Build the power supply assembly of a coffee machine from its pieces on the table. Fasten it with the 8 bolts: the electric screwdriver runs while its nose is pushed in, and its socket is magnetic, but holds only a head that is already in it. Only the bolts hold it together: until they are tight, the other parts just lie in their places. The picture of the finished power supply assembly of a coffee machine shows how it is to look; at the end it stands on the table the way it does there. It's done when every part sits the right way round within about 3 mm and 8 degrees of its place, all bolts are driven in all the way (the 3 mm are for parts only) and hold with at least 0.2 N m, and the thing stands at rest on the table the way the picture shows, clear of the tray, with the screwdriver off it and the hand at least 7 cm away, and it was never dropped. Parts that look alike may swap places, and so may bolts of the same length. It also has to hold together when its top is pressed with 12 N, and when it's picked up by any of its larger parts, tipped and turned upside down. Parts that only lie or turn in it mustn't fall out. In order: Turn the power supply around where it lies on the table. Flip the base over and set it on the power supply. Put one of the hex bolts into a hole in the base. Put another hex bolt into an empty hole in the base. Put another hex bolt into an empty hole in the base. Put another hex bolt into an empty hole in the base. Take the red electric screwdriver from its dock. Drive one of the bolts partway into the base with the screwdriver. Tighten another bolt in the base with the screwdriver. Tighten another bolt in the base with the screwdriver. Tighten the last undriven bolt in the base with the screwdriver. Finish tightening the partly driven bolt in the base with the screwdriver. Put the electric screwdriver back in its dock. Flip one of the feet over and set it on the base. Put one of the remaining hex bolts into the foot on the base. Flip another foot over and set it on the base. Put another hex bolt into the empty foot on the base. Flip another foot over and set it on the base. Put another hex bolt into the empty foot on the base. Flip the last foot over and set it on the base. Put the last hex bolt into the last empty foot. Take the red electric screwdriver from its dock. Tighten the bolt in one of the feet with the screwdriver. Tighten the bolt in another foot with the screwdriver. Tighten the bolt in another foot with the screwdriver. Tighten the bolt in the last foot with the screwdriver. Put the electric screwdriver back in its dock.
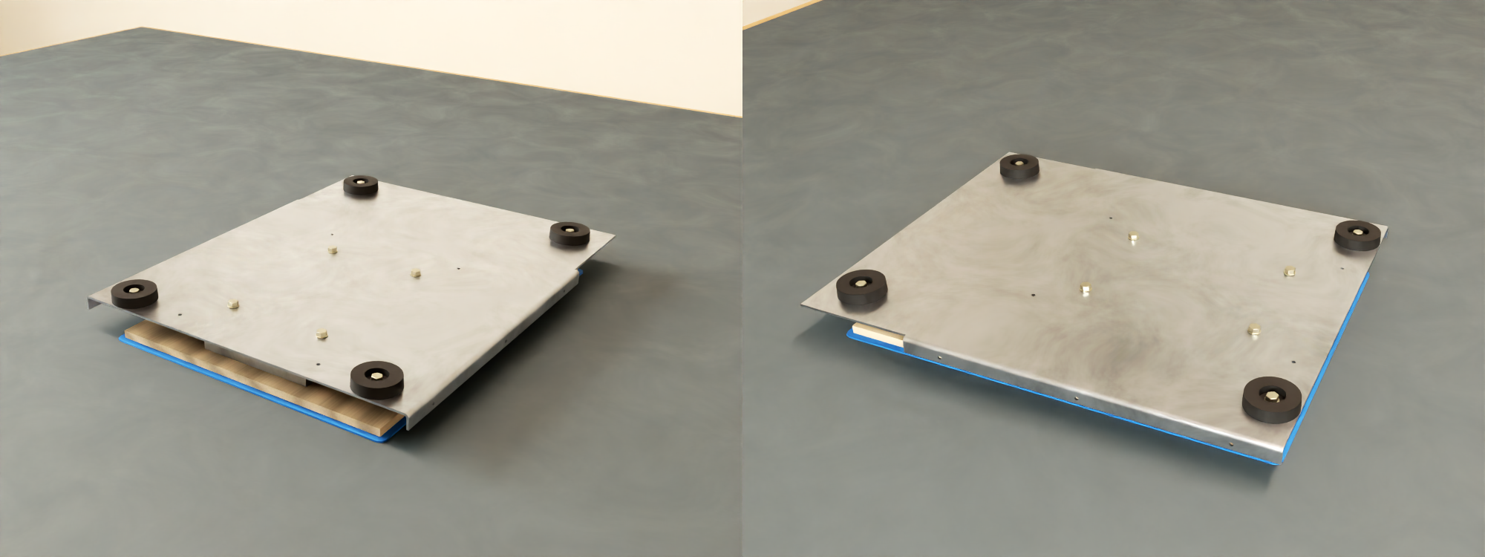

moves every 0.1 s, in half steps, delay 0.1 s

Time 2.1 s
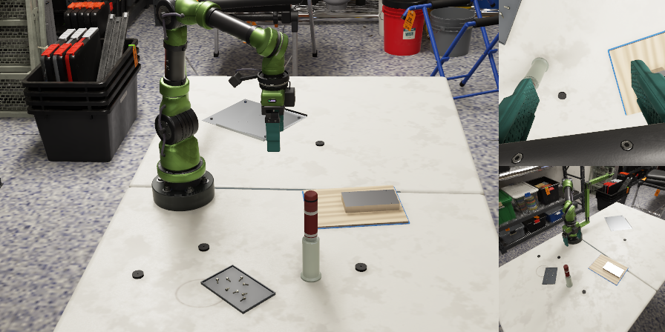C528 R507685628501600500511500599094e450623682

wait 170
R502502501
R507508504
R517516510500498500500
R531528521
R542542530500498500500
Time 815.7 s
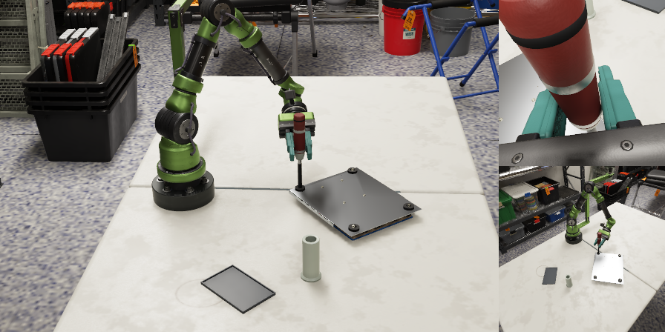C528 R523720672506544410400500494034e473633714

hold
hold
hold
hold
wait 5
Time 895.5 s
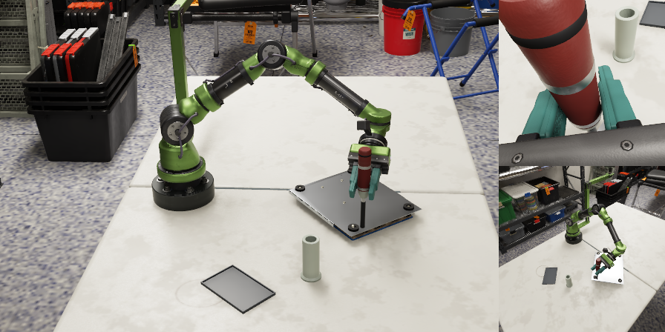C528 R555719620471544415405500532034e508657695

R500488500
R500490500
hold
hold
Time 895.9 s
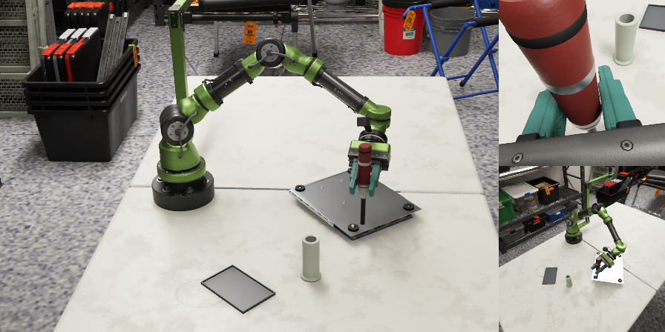C528 R555717620471544415405500532034e507656695

hold
hold
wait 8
R499496502
R493492504
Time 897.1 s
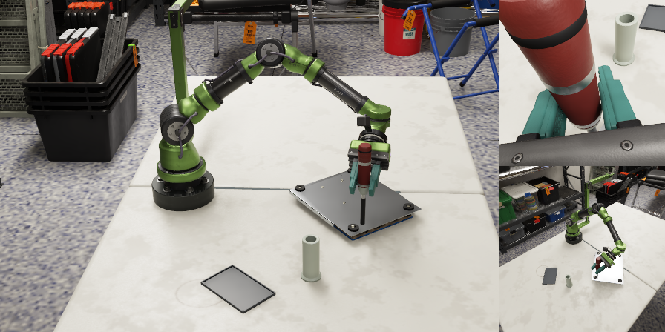C528 R555717620471544415405500532034e507656695

R479490508
R466490512
R464494512
R470498511
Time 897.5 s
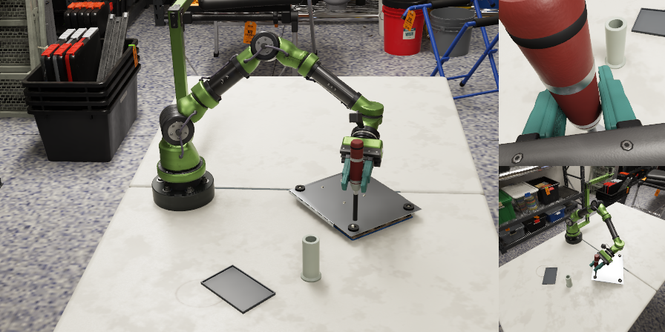C528 R550715622472544415405500532034e504652696

R481504507
R493508504
R500508500
hold
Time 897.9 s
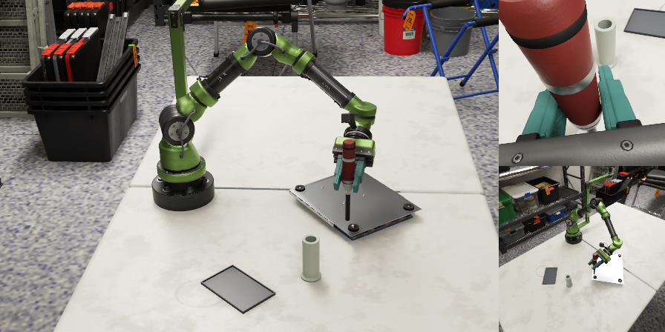C528 R546716624471544415405500532034e502650698

R499500498
hold
R500500500
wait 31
R502500499
R505500496
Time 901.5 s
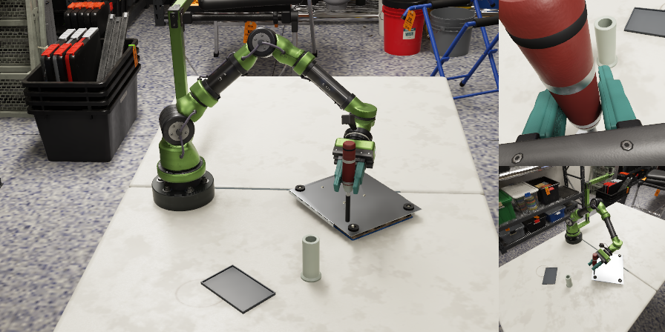C528 R546717623471544415405500532034e502650698

R509502493
R512504492
R512504492
R509504495
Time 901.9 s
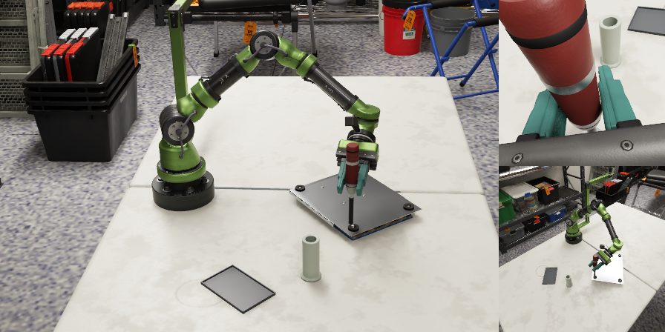C528 R548718622471544415405500532034e504652697

R505504496
R502504499
R500502500
R500502500
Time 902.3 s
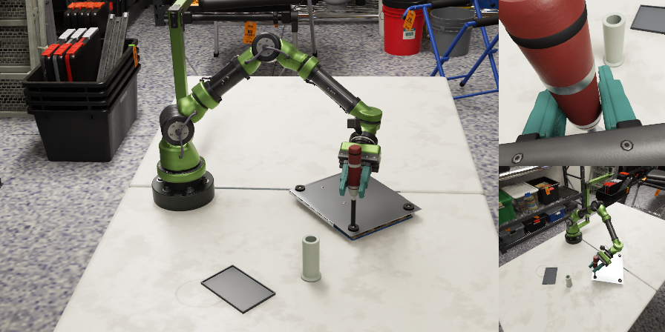C528 R549719621471544415405500532034e505653696

R500502500
R501502502
R501504504
R503504503
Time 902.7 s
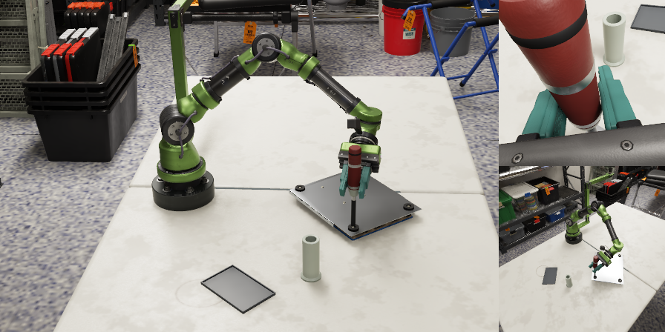C528 R550719621471544415405500532034e505653696

hold
R499504502
R496502501
R497502497
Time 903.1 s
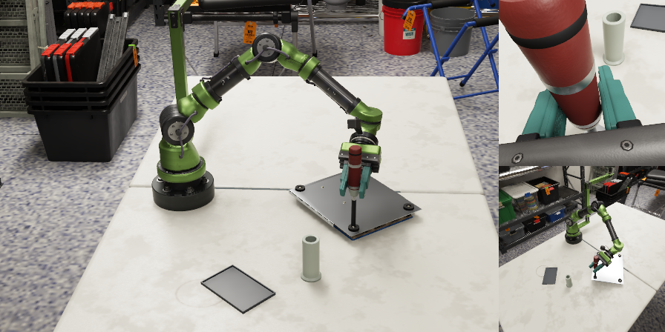C528 R550719622472544415405501532034e505653696

hold
R501498498
hold
R503500503
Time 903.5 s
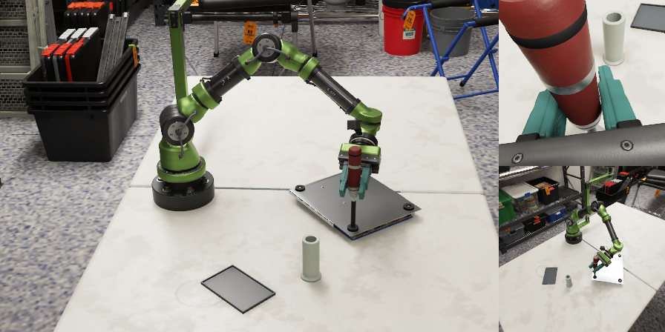C528 R550719621471544415405500532034e505653696

hold
R499500504
R497500503
R498502499
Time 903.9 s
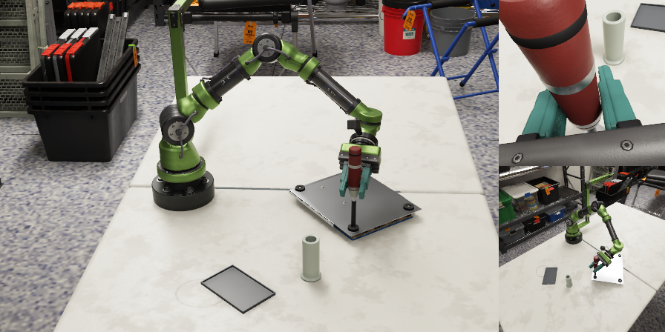C528 R550719622472544415405501532034e505654697

R499504498
R500506500
hold
R498506501
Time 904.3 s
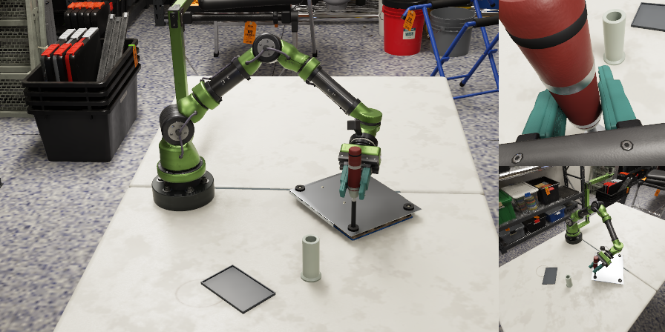C528 R550720621472544415405501532034e505654696

R498508501
hold
R501506502
hold
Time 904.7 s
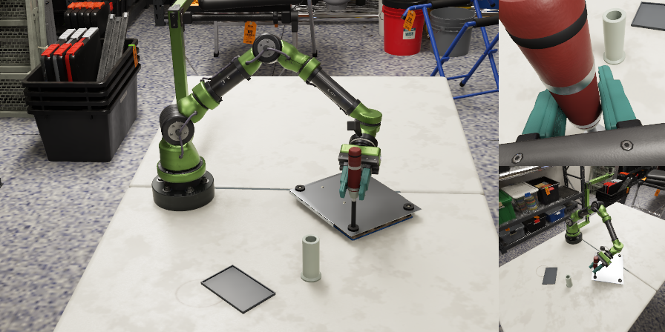C528 R550720621472544415405501532034e505654696

R501506502
hold
R500506500
hold
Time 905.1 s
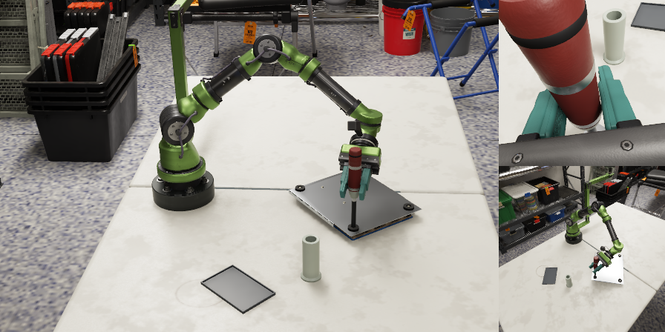C528 R550720622471544415405500532034e505654696

R500504500
R501500502
R501498502
hold
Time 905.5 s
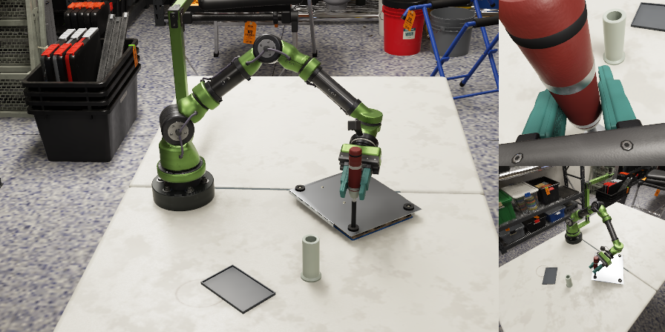C528 R550720622471544415405500532034e505654696

R500500500
hold
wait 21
R498500499
R496500499
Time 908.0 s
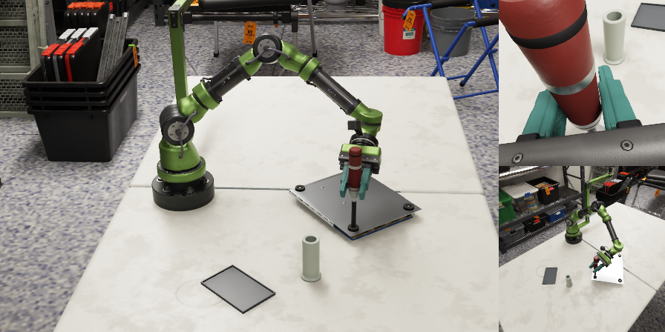C528 R550720621471544415405500532034e505654696

R497500497
R501500496
R503500497
R504500501
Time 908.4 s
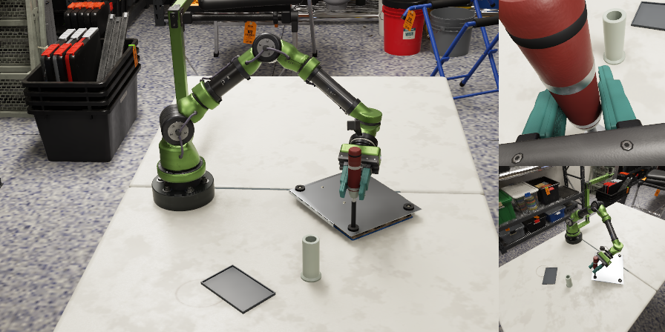C528 R550720621472545415405500532034e505653696

R501498504
R499498504
R497500503
R496500499
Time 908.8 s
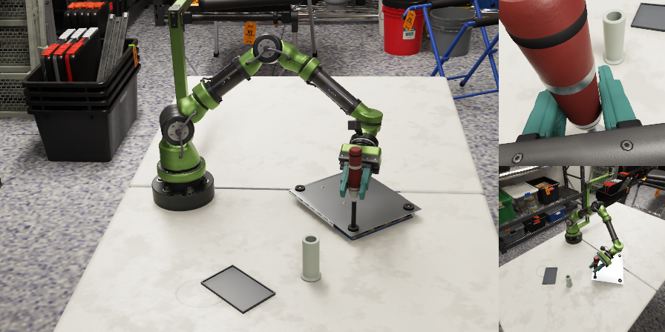C528 R550720622471544415405500532034e505654696

R499500496
R501500496
R503500497
R504498501
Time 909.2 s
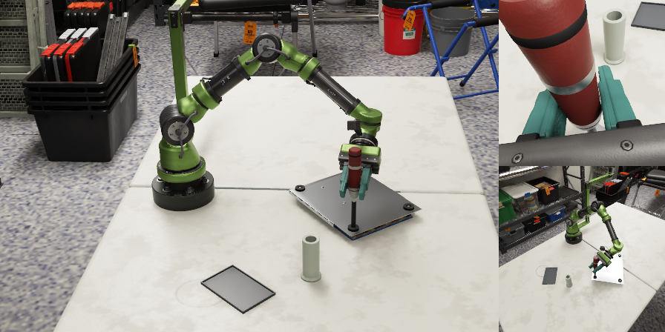C528 R550720621472545415405500532034e505654696

R503498503
R500498506
R499500502
R501500498
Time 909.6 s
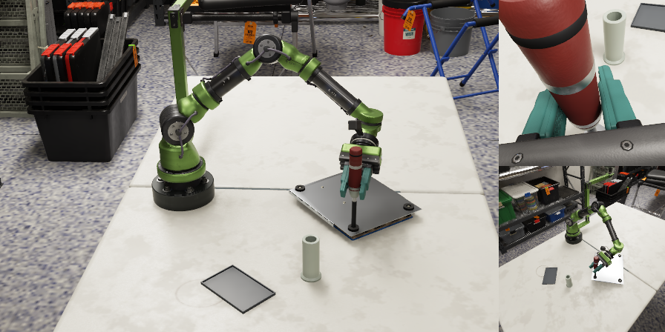C528 R550720622471544415405500532034e505654697

R501502498
R499504498
R500506500
R500506500
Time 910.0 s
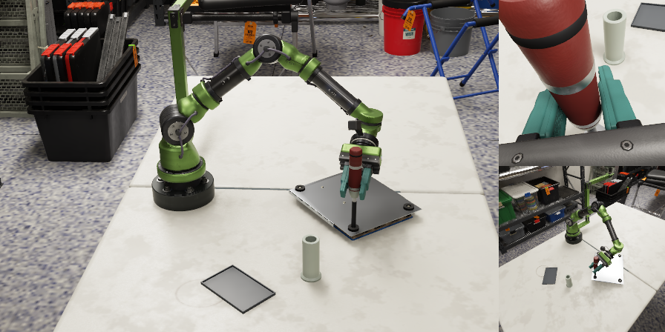C528 R550720621471544415405500532034e505654696

R500506500
R500506500
hold
R500506500
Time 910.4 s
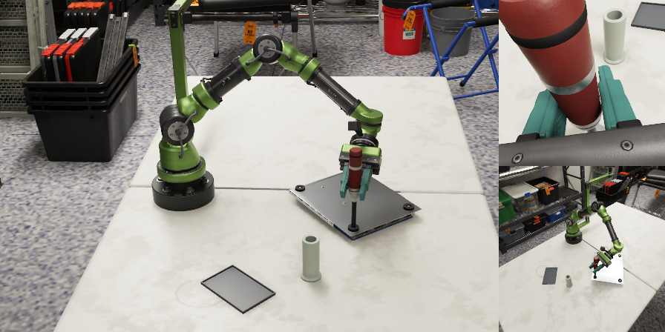C528 R550720621471544415405500532034e505654696

hold
R500506500
hold
hold
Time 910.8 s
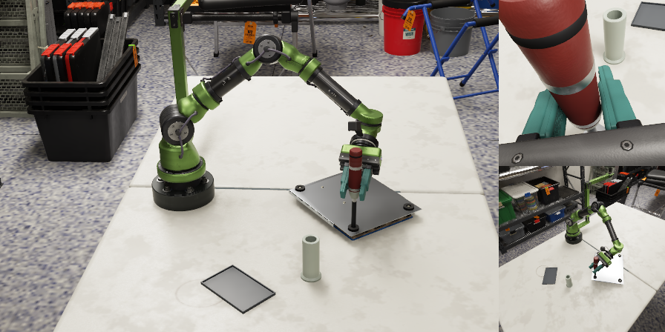C528 R550720621471544415405500532034e506654696

hold
hold
R500506500
hold
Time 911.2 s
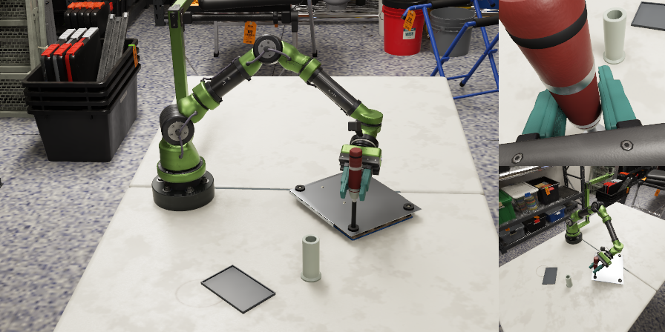C528 R550721621471544415405500532034e506654696

hold
R498506501
hold
hold
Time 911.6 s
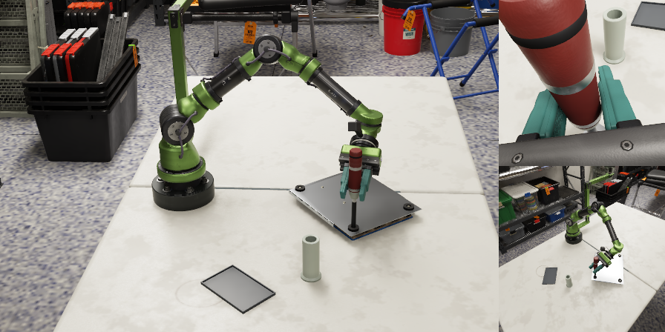C528 R550721621471544415405500532034e506654696

hold
R500506500
hold
hold
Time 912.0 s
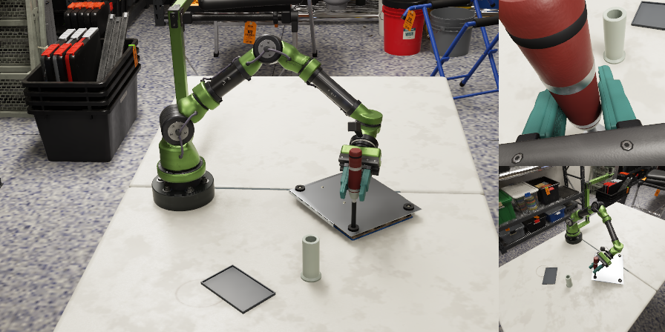C528 R550721621471544415405500532034e506654696

R498506501
hold
hold
R498508501
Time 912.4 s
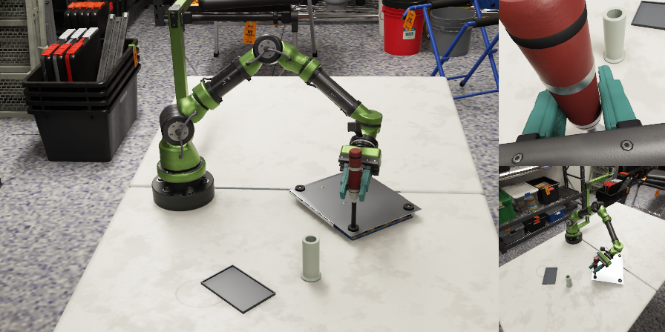C528 R550721621472544415405500532034e506654696

hold
hold
R500508500
hold
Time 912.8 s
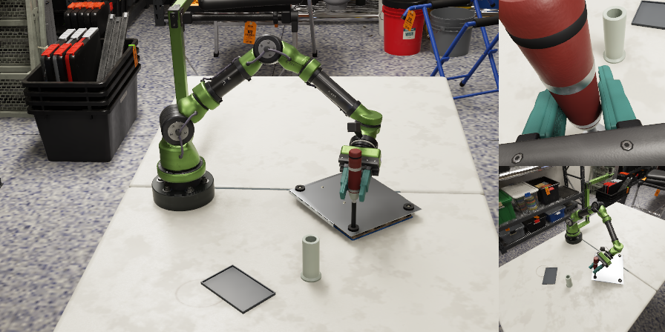C528 R550721621472544415405500532034e506654696

hold
R500508500
hold
R499508498
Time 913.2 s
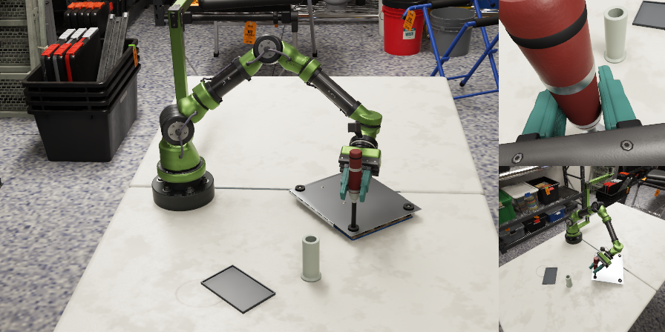C528 R550721621472544415405500531034e506654696

hold
hold
R500508500
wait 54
R500504500
R500498500
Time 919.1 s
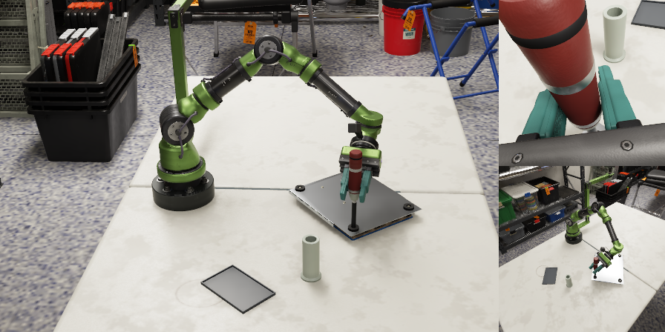C528 R550722621471544415405500532034e506655696

R500492500
R500482500
R496468495
R487456485500504500500
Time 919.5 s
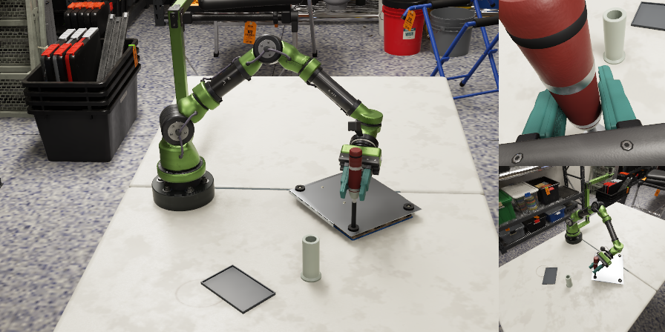C528 R550720621471544415405500532034e505654696

R476454473500508500500
R463444458500514500500
R452440447500518500500
R450442441500518500500
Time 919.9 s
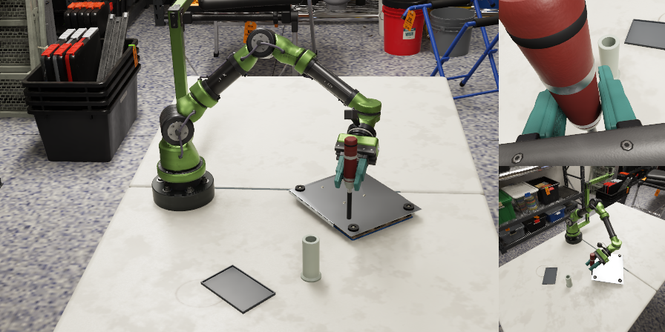C528 R545709615466544417407500538034e502649694

R451448437500518500500
R445460430498520501500
R440474427498522501500
R439488430500522500500
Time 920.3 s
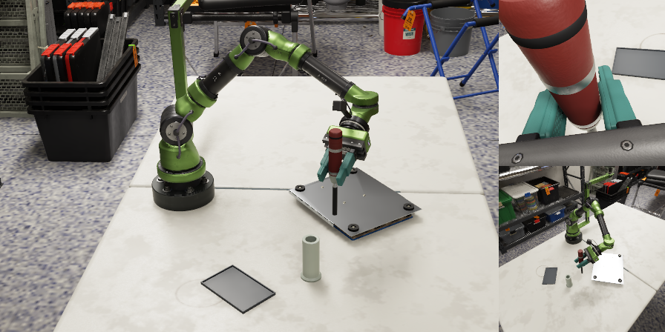C528 R533698601455544423414500551034e499646687

R443496437500518500500
R455504450500514500500
R468514465500510500500
R483530482
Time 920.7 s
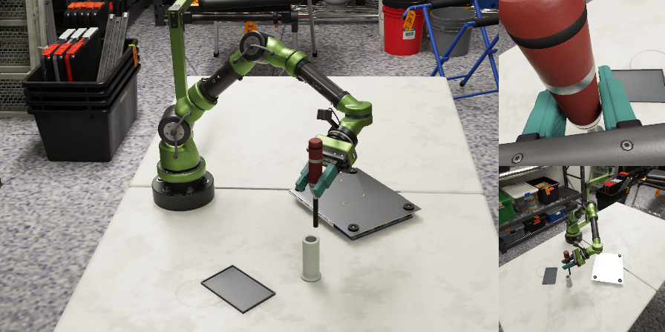C528 R521697588444544430422500563034e499647679

R494546493500502500500
R501554502
R499554504
R501556502
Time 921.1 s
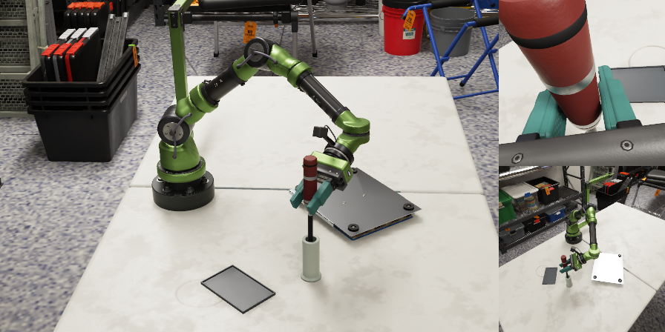C528 R518706585442544432424500565034e502651676

R501556502
R501554502
R500546500
R500536500
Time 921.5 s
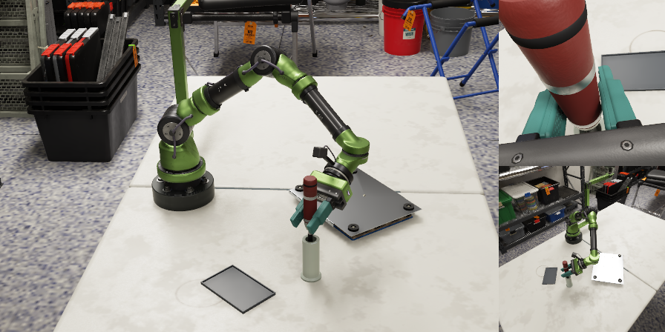C528 R518719586442544432424500565034e506656675

R500526500
R500516500
R499510498
R499508498
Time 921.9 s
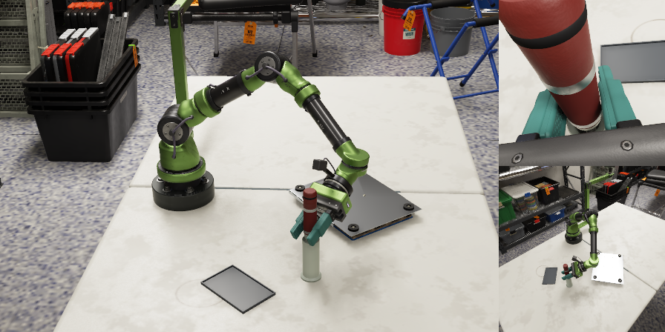C528 R518725585442544432424500565034e508659674

R499506498
hold
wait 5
R497502497498500501526
hold
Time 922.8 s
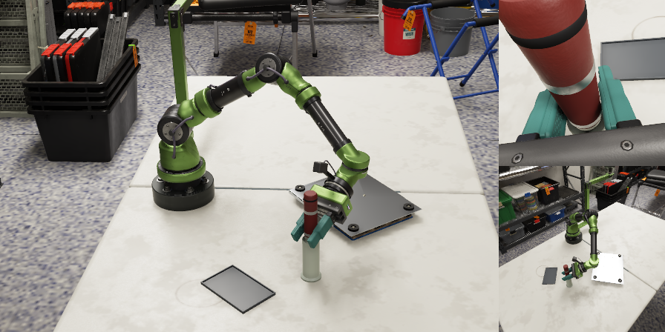C528 R519726585442544432424500565034e508659674

hold
hold
hold
hold
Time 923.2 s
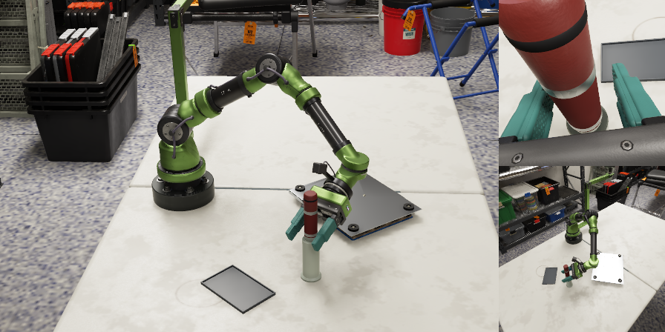C528 R518727585442544431424501565060e508660674

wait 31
R504496505
R510492514
R522484527
R532476539
